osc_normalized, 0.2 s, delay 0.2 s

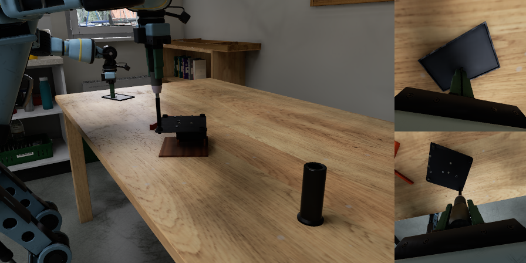R 379 -290 234, 1 0 -100, 0 -100 0, 35. L 484 555 15, 0 0 -100, -32 -95 0, 2. Base. Camera 51 -1098 356, 46 83 -31, 87 -49 -2

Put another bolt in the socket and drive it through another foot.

[0.002, 0.001, -0.014, 0.000, 0.000, 0.000, 1.00, -0.005, -0.062, 0.083, -0.028, -0.009, -0.021, 1.00, 0.000, 0.000, 0.000]
